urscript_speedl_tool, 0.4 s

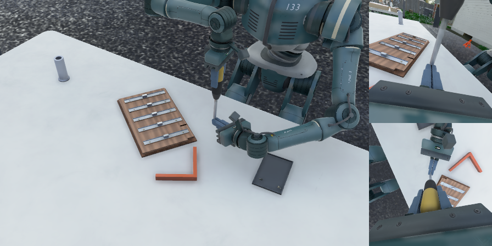R 109 691 935, 0 100 0, -51 0 -86, 33. L 117 863 925, -52 27 81, 84 0 54, 2. Base. Camera 1692, 0 68 73, 100 -1 0

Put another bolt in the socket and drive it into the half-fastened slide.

speedl(in_tool([0.004, 0.001, -0.001, 0.03, 0.03, 0.84]), a=5) # right
rq_move(254) # right
speedl(in_tool([0.000, 0.000, 0.000, 0.00, 0.00, 0.00]), a=5) # left
rq_move(255) # left
set_base([0.000, 0.000, 0.000])
